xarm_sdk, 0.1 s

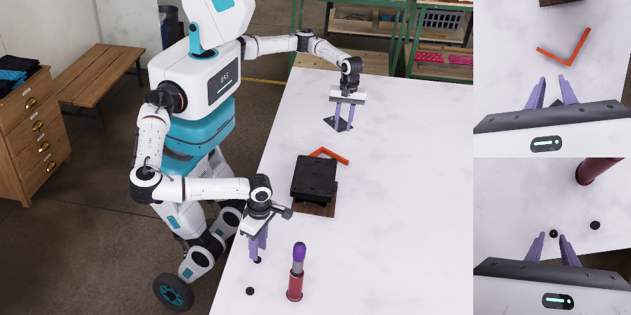R 453 -346 802, -1 3 -100, -8 -100 -3, 38. L 492 310 878, 0 -1 -100, -96 -27 0, 34. Base. Camera 853 -1211 1883, -38 70 -61, 88 48 0
right.set_servo_cartesian([453.0, -346.2, 801.7, -178.5, 0.6, -4.8])
right.set_gripper_position(255)
left.set_servo_cartesian([491.5, 310.1, 878.3, 179.8, -0.5, -74.2])
left.set_gripper_position(229)
base.move(0.0, 0.0, 0.0)

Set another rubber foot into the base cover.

right.set_servo_cartesian([453.7, -348.8, 791.2, -179.1, 0.4, -5.0])
left.set_servo_cartesian([491.9, 309.8, 878.3, 179.8, -0.5, -74.2])
